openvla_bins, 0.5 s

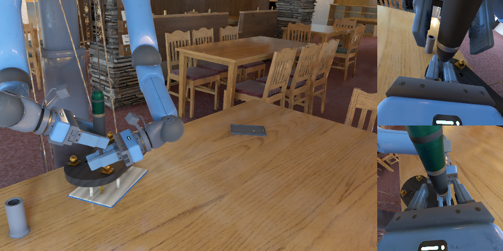R -226 26 865, 75 27 60, 46 44 -78, 62. L -249 95 889, -89 38 -23, -40 -45 79, 14. Base. Camera 573, 3 -92 -38

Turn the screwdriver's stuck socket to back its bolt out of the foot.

128 128 128 128 128 128 168 129 128 127 129 108 119 0 128 128 128
